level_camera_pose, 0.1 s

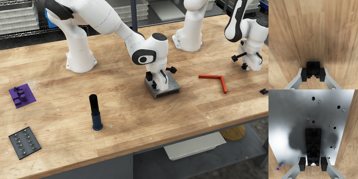R 113 859 975, 0 100 0, 35 0 -94, 31. L 661 897 1179, 0 100 0, -19 0 98, 24. Camera 917, 0 68 74, 100 0 0
R528715494500600500535500406031 L665724545500600500481500598024

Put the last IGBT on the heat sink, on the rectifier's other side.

R528711493500600500532500405031 L665720544500600500483500599000
